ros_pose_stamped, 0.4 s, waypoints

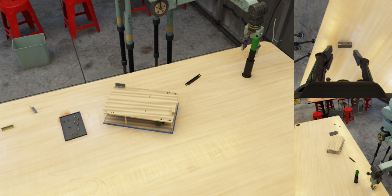R 580 424 813, -7 13 -99, 90 44 -1, 61. Base. Camera 1669 -549 1713, -70 23 -68, 33 94 -3
pose: {position: {x: 0.5803, y: 0.4237, z: 0.8128}, orientation: {x: -0.528, y: -0.846, z: -0.034, w: 0.064}}
gripper: {position: 0.0607}
base: {forward: 0.0000, left: 0.0000, turn_left: 0.000}

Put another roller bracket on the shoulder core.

pose: {position: {x: 0.5815, y: 0.4366, z: 0.8062}, orientation: {x: -0.518, y: -0.852, z: -0.040, w: 0.067}}
